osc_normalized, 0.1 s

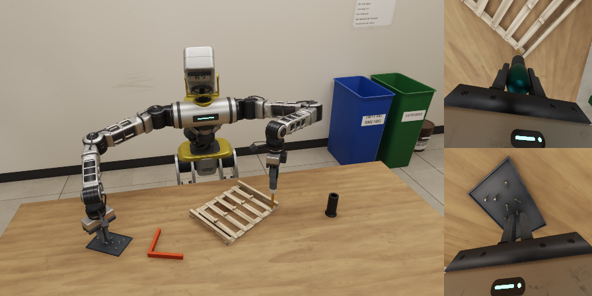R 481 -455 27, 0 -1 -100, 67 -74 1, 10. L 429 231 183, 1 1 -100, -89 45 -1, 37. Base. Camera 1445 -112 931, -86 12 -50, 15 99 -4

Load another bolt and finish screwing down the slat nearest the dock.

[0.001, -0.001, -0.018, 0.000, 0.000, 0.000, 0.81, 0.001, 0.000, -0.007, 0.000, 0.000, 0.000, 0.51, 0.000, 0.000, 0.000]
